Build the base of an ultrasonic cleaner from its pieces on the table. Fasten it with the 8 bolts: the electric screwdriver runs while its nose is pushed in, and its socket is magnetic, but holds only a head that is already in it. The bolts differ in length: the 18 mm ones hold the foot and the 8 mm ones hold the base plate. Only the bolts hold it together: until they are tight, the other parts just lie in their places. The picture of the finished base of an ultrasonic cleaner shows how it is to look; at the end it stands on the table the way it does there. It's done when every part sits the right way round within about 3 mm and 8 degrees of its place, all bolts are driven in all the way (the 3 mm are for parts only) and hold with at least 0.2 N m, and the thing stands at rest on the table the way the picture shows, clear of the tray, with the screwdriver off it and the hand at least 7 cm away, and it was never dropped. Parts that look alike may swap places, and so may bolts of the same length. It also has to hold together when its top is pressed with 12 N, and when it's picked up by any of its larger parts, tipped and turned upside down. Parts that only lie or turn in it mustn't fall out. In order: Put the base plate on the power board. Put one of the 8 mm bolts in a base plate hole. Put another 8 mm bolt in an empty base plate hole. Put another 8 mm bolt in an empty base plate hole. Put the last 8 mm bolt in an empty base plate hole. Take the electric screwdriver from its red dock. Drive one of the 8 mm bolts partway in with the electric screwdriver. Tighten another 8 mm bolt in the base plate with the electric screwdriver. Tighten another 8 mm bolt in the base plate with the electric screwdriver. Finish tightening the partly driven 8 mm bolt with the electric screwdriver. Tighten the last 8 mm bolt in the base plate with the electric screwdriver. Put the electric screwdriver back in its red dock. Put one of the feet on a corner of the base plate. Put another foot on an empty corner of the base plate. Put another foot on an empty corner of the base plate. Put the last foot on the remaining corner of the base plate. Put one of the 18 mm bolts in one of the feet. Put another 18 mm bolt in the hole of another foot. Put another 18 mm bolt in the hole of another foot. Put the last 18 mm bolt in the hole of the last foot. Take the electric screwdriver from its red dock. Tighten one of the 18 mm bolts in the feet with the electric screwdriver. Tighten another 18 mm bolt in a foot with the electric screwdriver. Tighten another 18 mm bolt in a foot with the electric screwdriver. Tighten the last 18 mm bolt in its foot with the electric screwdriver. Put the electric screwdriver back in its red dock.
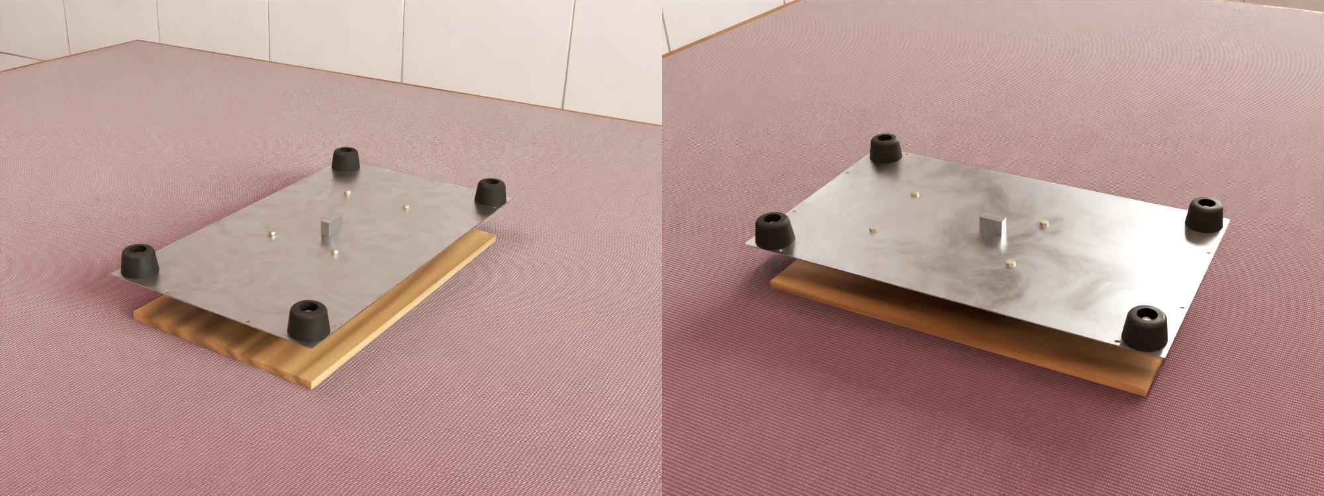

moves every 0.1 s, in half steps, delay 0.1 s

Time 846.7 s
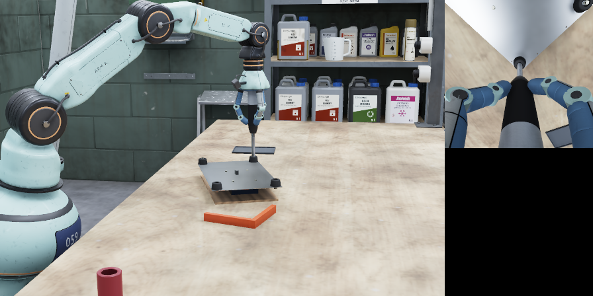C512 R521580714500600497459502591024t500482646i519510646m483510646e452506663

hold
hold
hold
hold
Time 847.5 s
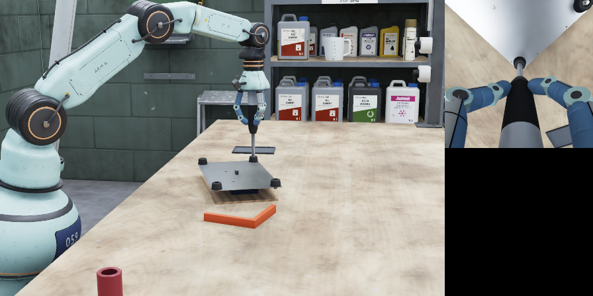C512 R521580714500600498459502591024t500482646i519510646m483510646e452506663

R500516500
R500518500
hold
R502516502498500502500
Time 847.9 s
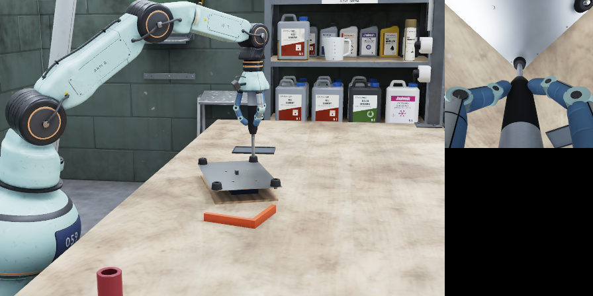C512 R521581713501600498459502591024t500482646i519510646m483510646e452506663

hold
R500518500
Ri464483472
hold
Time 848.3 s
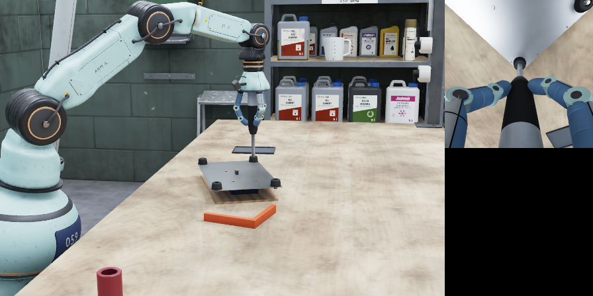C512 R521581714500600497459503591024t500482645i519510646m483511646e452507664

hold
R500518502
hold
hold
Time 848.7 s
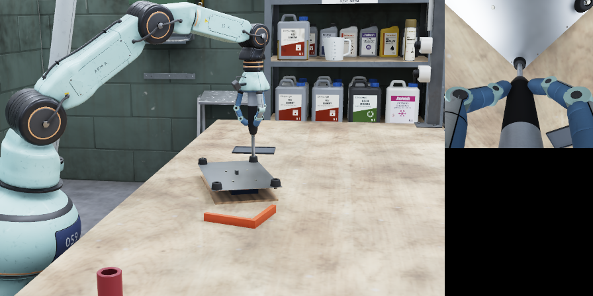C512 R521581714500600497459503591024t500482645i519510646m483510646e452507664

R500518500
hold
hold
hold
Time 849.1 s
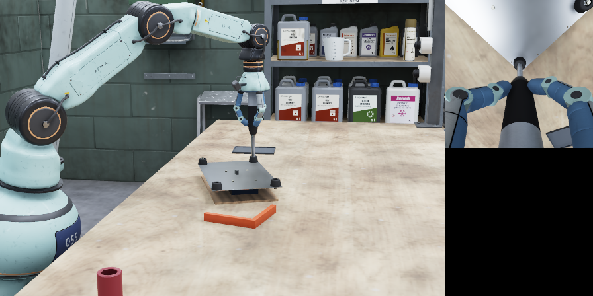C512 R521581714500600497459503591024t500482645i519510646m483511646e452507664

R500518502
hold
R500518500
hold
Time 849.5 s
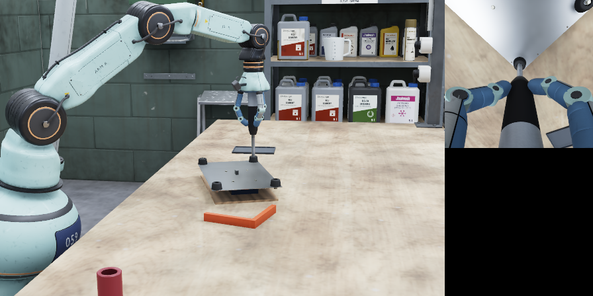C512 R521581714500600497459503591024t500482645i519510646m483511646e452507664

Rm534480472
hold
R500518502
hold
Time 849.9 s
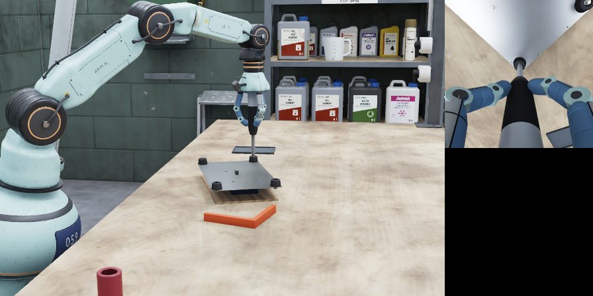C512 R521581714500600497459503591024t500482645i519510646m483510646e452507664

R500520500
hold
Rt500527483i465481473m534480473
hold
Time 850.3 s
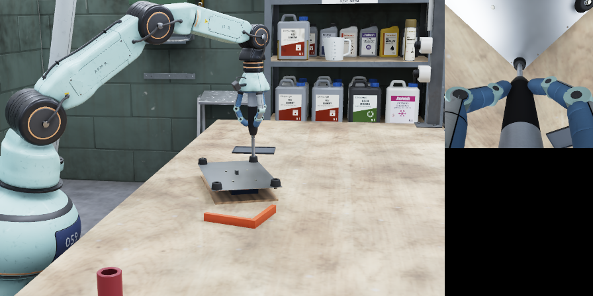C512 R521581714500600497459503591023t500482645i519509646m483510646e452507664

hold
R500520500
Ri464483473
hold
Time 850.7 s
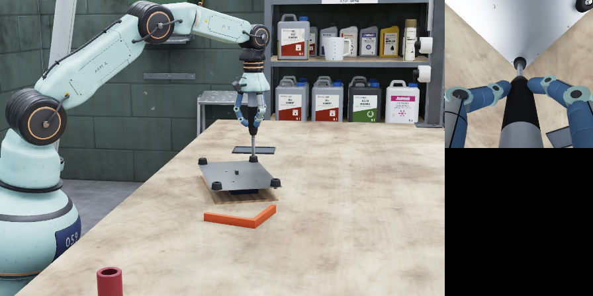C512 R521581714501600497459503591023t500482645i519509646m483511646e452507664

R500522502
hold
hold
hold
hold
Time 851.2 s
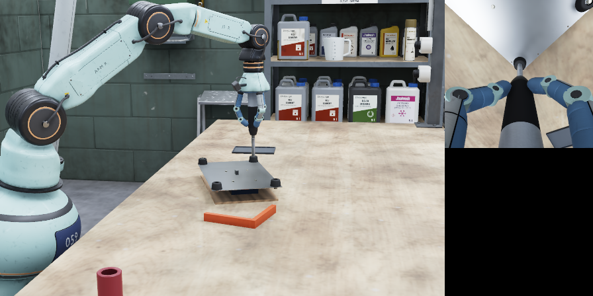C512 R521581714501600497459503591023t500482645i519509646m483511646e452507664

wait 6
R500520500
R500512500
R500506500
R500502500
R498500500
R498500500
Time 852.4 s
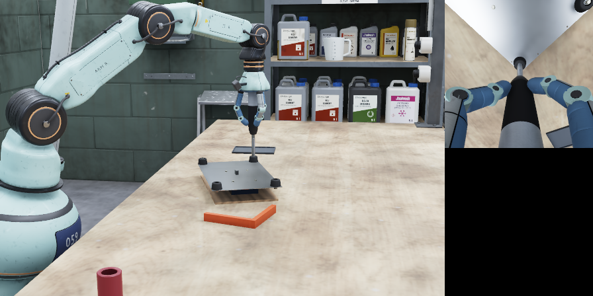C512 R521580714500600497459503591024t500482646i519509646m483511646e452507664

R498500500
R498498500
hold
R498496498
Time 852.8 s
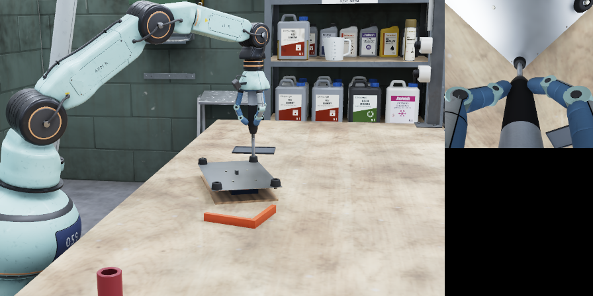C512 R521580714500600497459503591024t500482646i519509646m483511646e452506664

R498492498
R500492500i465482473
R500490500
hold
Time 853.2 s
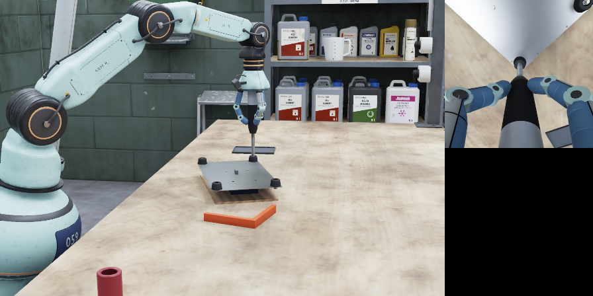C512 R521580714500600497459503591024t500482646i519509646m483511646e452506664

hold
hold
hold
hold
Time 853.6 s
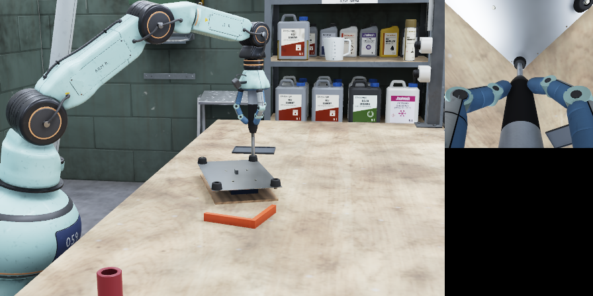C512 R521579714500600497459503591024t500482646i519509646m483511646e452506664

hold
hold
hold
hold
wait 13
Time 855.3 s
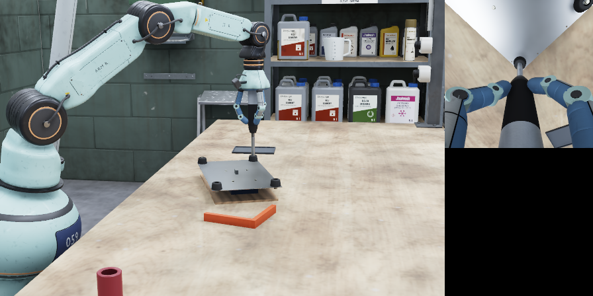C512 R521579714500600497459503591024t500482646i519509646m483511646e452506664

R500496500
R500502500
R500504500
R500504498
R498504494504500500500
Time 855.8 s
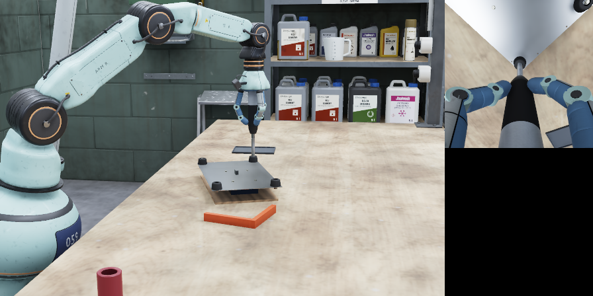C512 R521580714500600497459503591024t500482645i519509646m483511646e452507664

R497504488510500498500
R497504484512500497500
R497504484514500497500
R498504490510500500500
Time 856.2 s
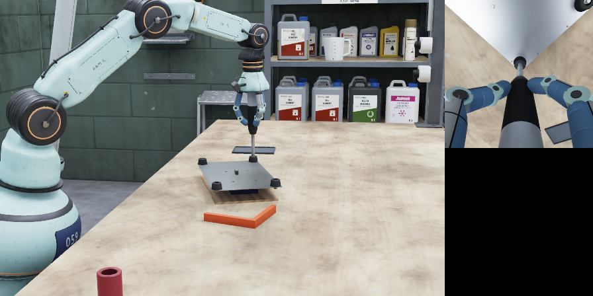C512 R521580711502600506459495591024t500482645i519509646m483511646e450501658

hold
R502504504496500502500
R503504512490500502500
R503504516486500503500
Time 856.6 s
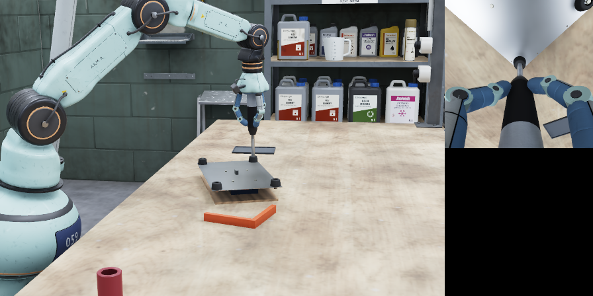C512 R521580711501600506459495591024t500482645i519509646m483511646e450502659

R505502516484500503500
R505504516484500503500
R503504516486500503500
R503504516486500503500t500526484
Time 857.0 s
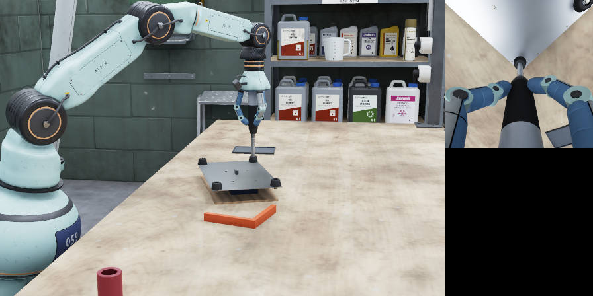C512 R522580714499600495459504591023t500482645i519509646m483511646e453510666

R501504516486500501500
R501504512490500500500
hold
R500502496502500500500
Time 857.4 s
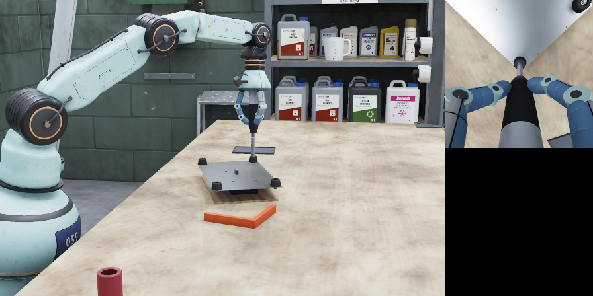C512 R522580717498599487459511591024t500482646i519508646m483511646e455516671

R500502490508500498500
R497500486512500497500
R497498484514500497500
R497498488510500498500
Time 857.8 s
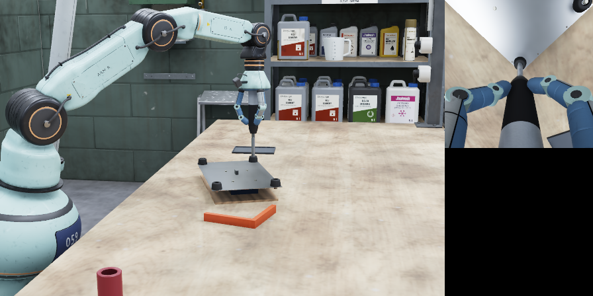C512 R522580715499600494459505591023t500482645i519509646m483511646e453508665

R500498496
R500496500
R502494500
R502492500
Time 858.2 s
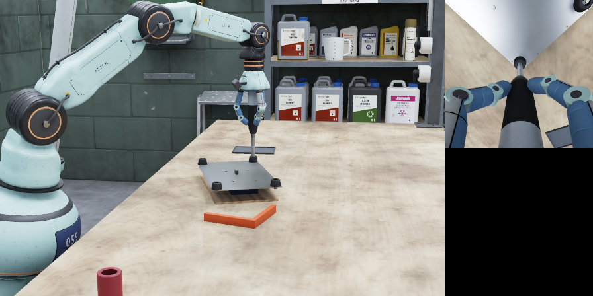C512 R521580714500600497459503591024t500482645i519509646m483511646e452507664

R500490500
hold
hold
hold
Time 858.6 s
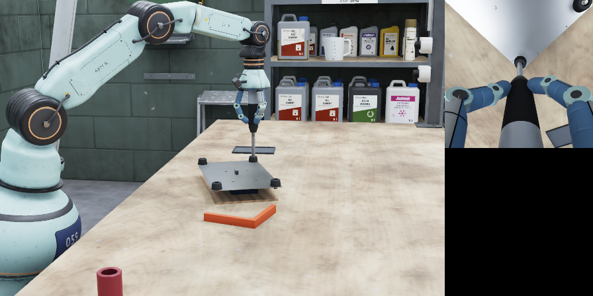C512 R522579714500600497459503591024t500482646i519509646m483511646e452507664

hold
hold
Rm534480473
hold
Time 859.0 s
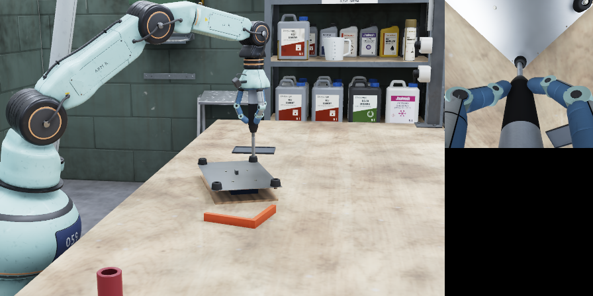C512 R522579714500600497459503591024t500482646i519509646m483511646e452507664

hold
hold
hold
hold
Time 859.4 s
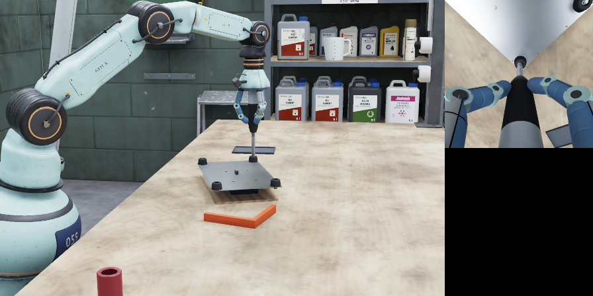C512 R522579714500600497459503591024t500482645i519509646m483511646e452507664

hold
hold
hold
hold
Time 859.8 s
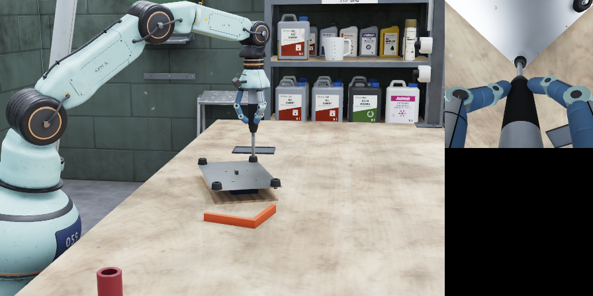C512 R522579714500600497459503591024t500482645i519509646m483511646e452507664

hold
hold
hold
hold
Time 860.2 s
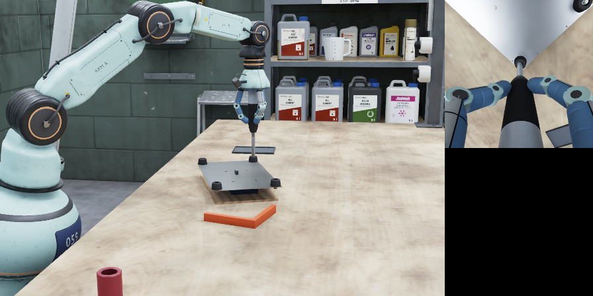C512 R522579714500600497459503591024t500482645i519509646m483511646e452507664

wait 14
R500496500
R500492500
R498488500500502500500
R492480498500508500500
R486474497500516500500
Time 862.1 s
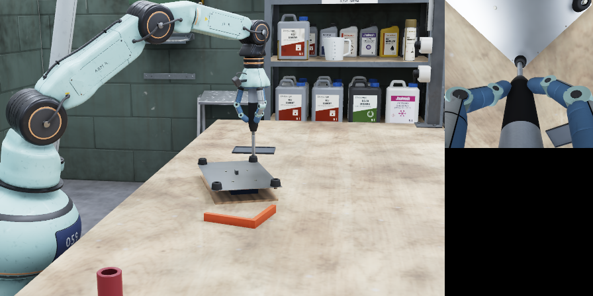C512 R521577714500600497462503592024t500482645i519509646m483511646e451506663

R476472493500530500500
R464478492502546500500
R453486488502558500500
R447494486500566500500
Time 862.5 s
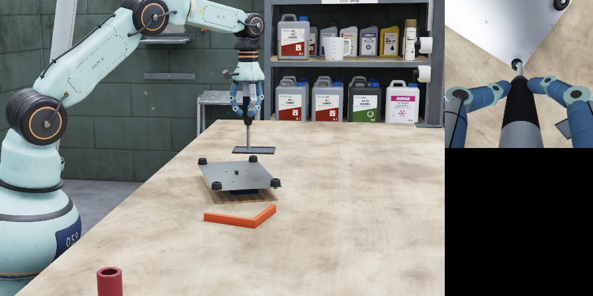C512 R514573712500600498492502600024t500482645i519508646m483511646e446497659

R445498484500568502500
R445498486500570502500
R445496486500570500500
R443494487500568500500i464483473
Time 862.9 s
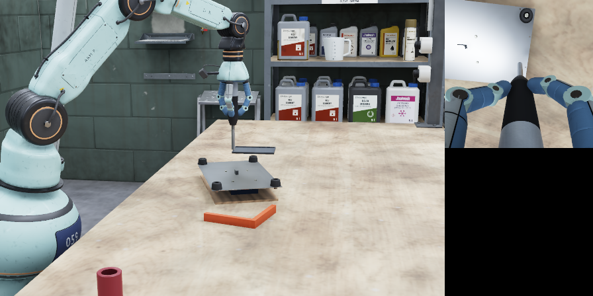C512 R503573709500600498537502593023t500482645i519508646m483511646e438489654

R443496487500570502500
R445500486500568502500
R453500488500560502500
R460500490500552502500
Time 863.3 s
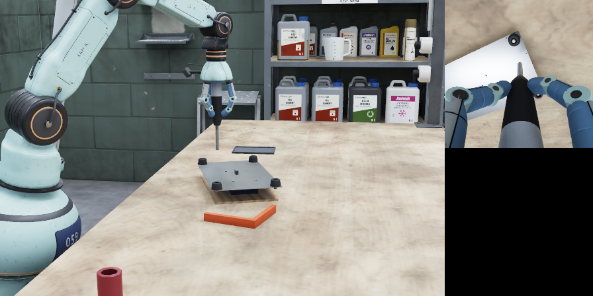C512 R491573707499600499578501563023t500482645i519509646m483511646e431482649

R472500493500536502500
R484500497500522500500
R492500498500510500500
hold
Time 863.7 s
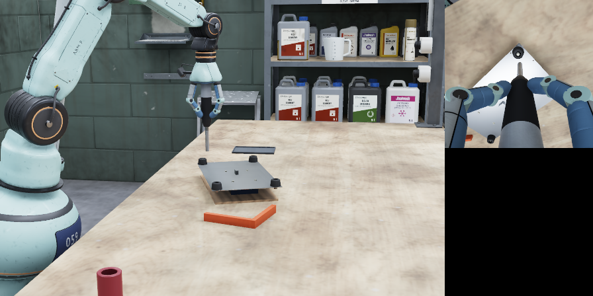C512 R486573705499600500591501542023t500482645i519509646m483511646e428480647

R500498500500500502500
hold
hold
hold
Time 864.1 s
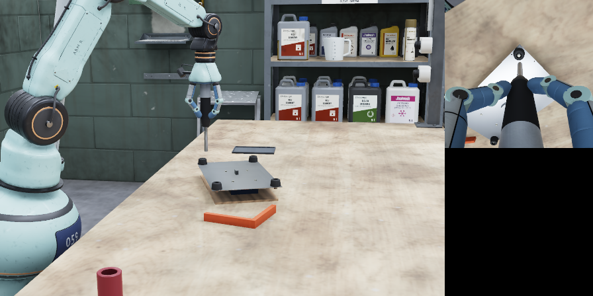C512 R486573705498600500591502542023t500482645i519509646m483511646e429481647

hold
hold
hold
hold
hold
hold
hold
hold
hold
hold
Rm534481472
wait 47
R498500500
R492504502
R486510507
R484514509
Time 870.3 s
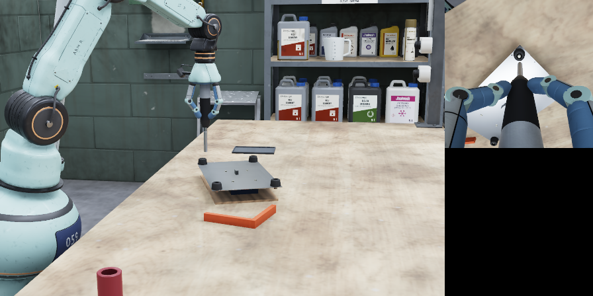C512 R485574706498600500591502542023t500482645i519509646m483511646e428481647

R488514507
R494510502
R498508500
R500508500
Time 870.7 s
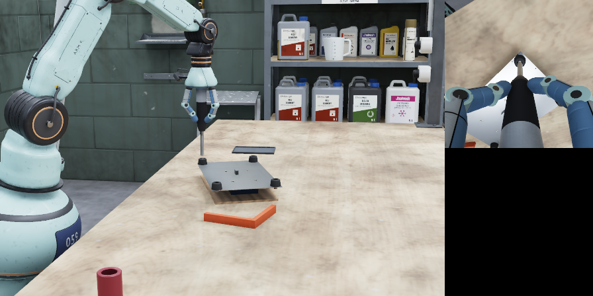C512 R483577707498600500591501542023t500482645i519509646m483511646e428481648

R500506500
R500504500
R498506500
R498510500
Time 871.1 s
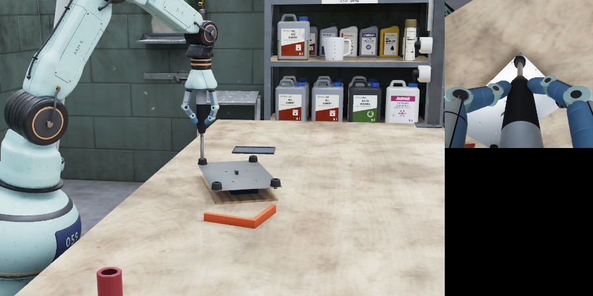C512 R483578707499600500591501542023t500482645i519509646m483511646e429481648

R498514500
R500516500
hold
hold
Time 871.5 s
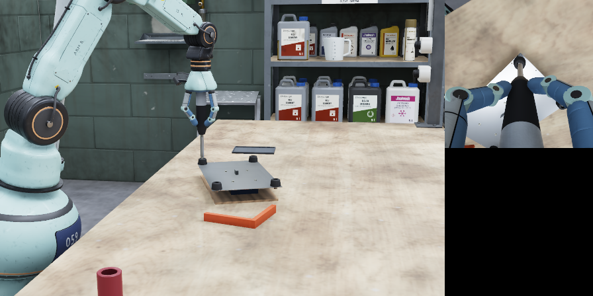C512 R483579707499600500591501542023t500482645i519509646m483511646e429481648

R498512500
R498514502
hold
R500514502
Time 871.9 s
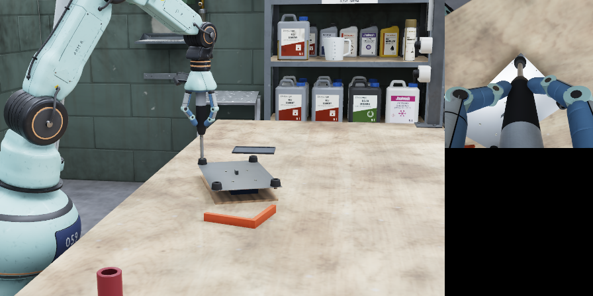C512 R482579707499600500591501542023t500482645i519509646m483511646e429481649

R496514502
hold
R496514500500500502500
hold
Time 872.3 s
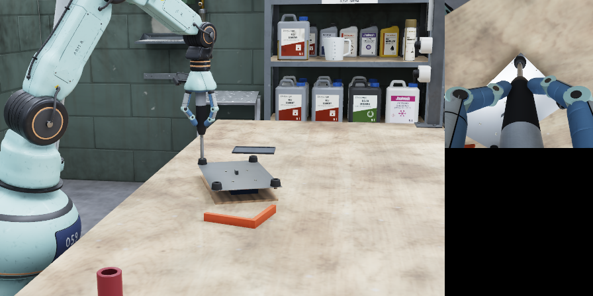C512 R482579707499600499591501541023t500482645i519509646m483511646e429481649

R502512500m535480472
R500506500
R500508500i465482473m533479473
hold
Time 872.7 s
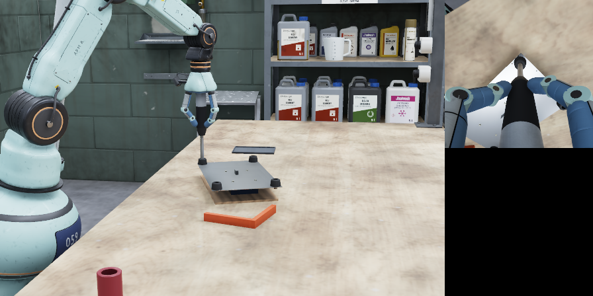C512 R482580707499600500591501542023t500482645i519509646m483511646e429481649

hold
hold
R498508502
Rm534480473
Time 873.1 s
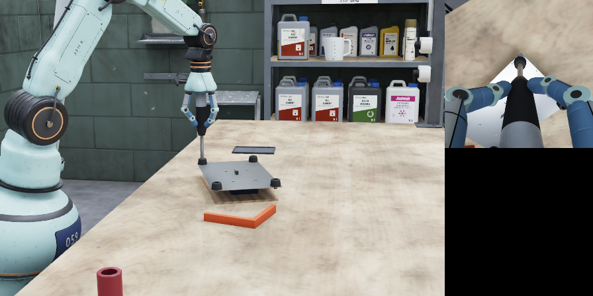C512 R482580707499600500591501542023t500482645i519508646m483511646e429481649

hold
R500508500
hold
hold
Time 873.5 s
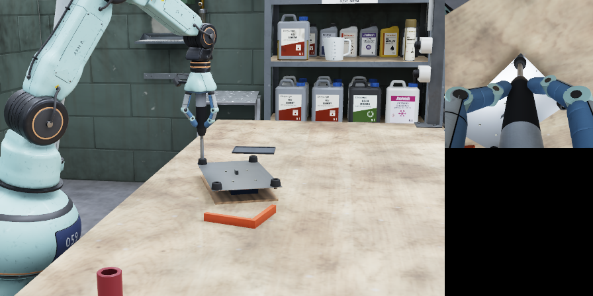C512 R482580707499600500591501541023t500482645i519508646m483511646e429481649

hold
hold
hold
hold
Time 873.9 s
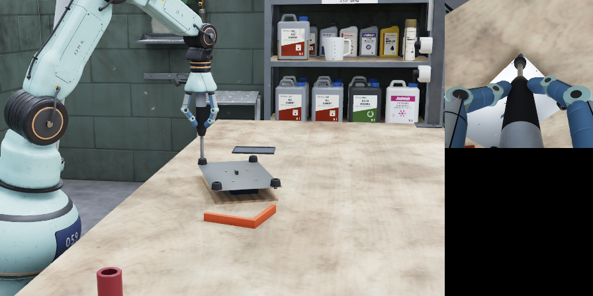C512 R482580707499600500591501541023t500482645i519508646m483511646e429481649

R500508500
R500512500
R500514500
R500516502
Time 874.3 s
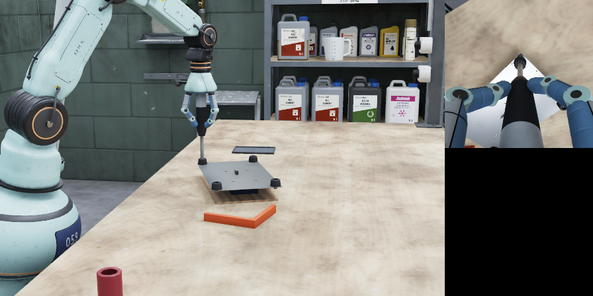C512 R482580707499600500591501542023t500482645i519508646m483511646e429481649

hold
R498516500
hold
hold
